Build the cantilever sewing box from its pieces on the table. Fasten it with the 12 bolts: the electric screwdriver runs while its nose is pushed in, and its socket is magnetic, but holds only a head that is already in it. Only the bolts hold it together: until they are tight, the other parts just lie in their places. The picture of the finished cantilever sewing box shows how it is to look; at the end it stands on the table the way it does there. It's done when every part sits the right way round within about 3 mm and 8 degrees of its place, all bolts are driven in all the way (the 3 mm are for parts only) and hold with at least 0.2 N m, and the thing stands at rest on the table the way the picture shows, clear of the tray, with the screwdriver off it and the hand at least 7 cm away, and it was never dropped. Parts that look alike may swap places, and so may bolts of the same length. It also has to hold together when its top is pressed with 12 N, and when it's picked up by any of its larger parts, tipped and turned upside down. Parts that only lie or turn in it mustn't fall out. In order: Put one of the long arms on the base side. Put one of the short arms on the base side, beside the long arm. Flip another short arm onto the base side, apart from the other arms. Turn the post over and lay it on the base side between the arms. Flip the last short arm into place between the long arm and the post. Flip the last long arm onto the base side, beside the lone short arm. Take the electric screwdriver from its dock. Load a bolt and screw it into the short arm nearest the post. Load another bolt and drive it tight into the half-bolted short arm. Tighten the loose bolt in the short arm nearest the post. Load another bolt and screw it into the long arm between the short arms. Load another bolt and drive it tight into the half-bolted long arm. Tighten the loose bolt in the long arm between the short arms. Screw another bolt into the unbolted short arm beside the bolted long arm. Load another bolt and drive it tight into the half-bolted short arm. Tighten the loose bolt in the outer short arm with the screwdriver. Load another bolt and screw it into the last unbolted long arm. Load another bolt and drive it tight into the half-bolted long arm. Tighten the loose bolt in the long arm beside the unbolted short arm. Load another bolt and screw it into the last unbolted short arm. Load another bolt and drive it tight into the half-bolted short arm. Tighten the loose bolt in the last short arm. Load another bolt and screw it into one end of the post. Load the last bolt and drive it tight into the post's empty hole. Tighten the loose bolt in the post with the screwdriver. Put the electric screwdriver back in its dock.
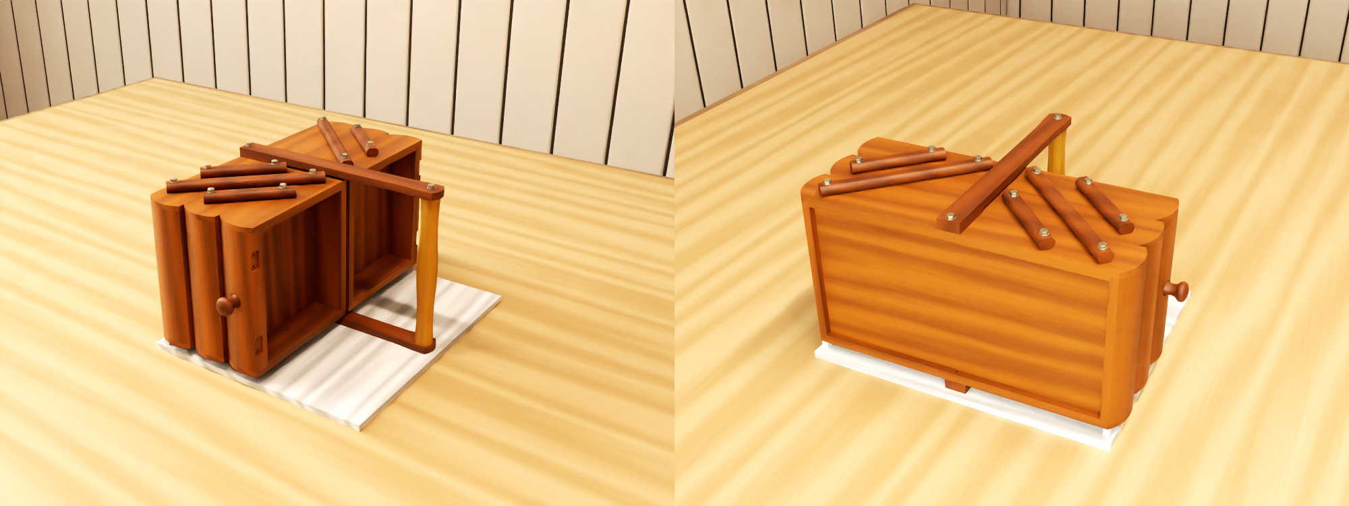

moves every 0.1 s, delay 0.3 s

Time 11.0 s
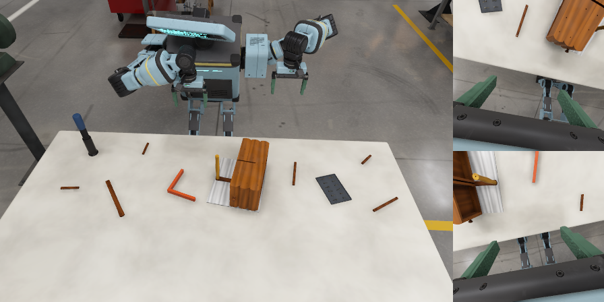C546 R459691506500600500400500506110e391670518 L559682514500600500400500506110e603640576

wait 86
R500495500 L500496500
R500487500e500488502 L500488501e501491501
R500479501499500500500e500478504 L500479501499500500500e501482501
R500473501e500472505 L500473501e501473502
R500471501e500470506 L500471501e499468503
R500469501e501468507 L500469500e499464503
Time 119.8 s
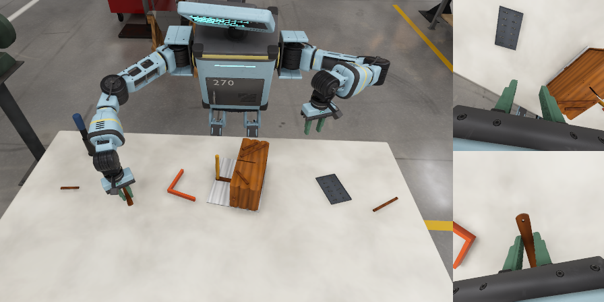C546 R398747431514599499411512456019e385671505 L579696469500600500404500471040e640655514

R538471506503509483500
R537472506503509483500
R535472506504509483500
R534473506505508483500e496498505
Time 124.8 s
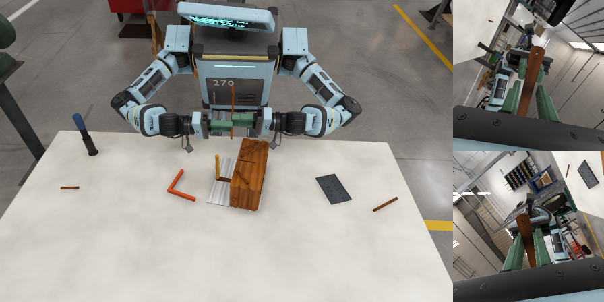C546 R501669447600500494502594535019e392688503 L499667453400499505499406466028e615689492

L500500500500500500496
hold
L500500500500500500496
hold
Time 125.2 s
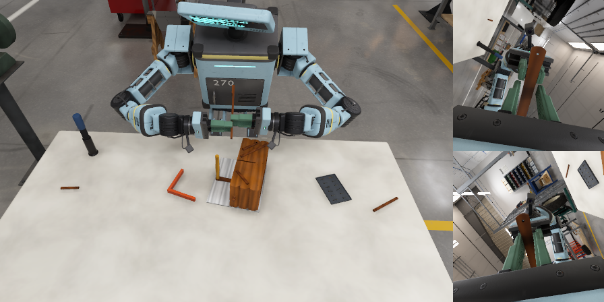C546 R501669447600500494502594535019e392688503 L499667453400499505499406465024e615689492

L500500500500500500496
hold
L501499500500500500496
hold
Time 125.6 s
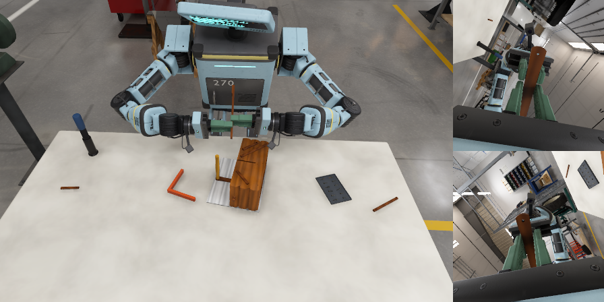C546 R501669447600500494502594535019e392688503 L499667453400499505499406465019e615689492

hold
hold
hold
L500500500
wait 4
R500500500500500500516
hold
hold
L500500500
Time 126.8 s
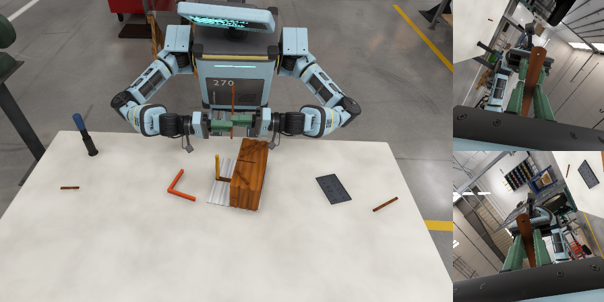C546 R501669447600500494502594535019e393688503 L499667453400499505499406465019e615689492

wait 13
R499500500 L501500500
R492501501 L508503500
R482502503 L516507500498500499500
R472505507500500506500 L514517502490500493500
R464509510500500513500 L508526504480501486500
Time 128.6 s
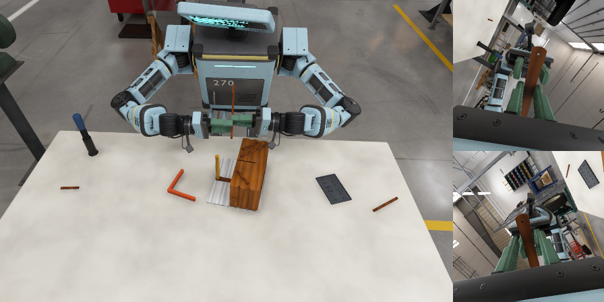C546 R501669447600500494502594535035e392688503 L499667453400499505499406465019e615689492

R457513514501500520500e469466521 L501529505474504482500e505482498
R455518517502500527500 L498529504473505481500
R454519518502500531500 L497525504472507480500
R455520518502500533500 L497524504473509480500
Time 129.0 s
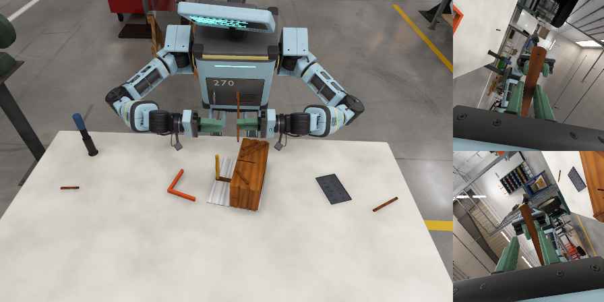C546 R490671450599509494493594535035e385685509 L504673454401510505489403480019e619688495

R456518518501499534500 L496522503474512480500
R456518519502499534500 L496521502475513480500
R456517519502500534500 L497520502476515480500e486480486
R456517519502500534500 L498519503477517480500
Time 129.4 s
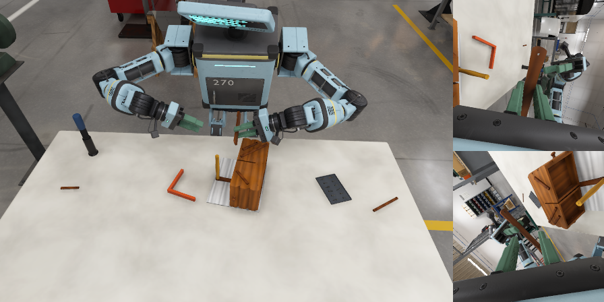C546 R470679458586550495455581537035e374669518 L503685456408540505462410523019e618680492

R454517520502499534500e497482505 L498518503479518480500
R451516521502499533500 L498519503480520480500e478483486
R453514520502500529500 L498519504482522480500
R458511519501500525500 L498516503483523480500
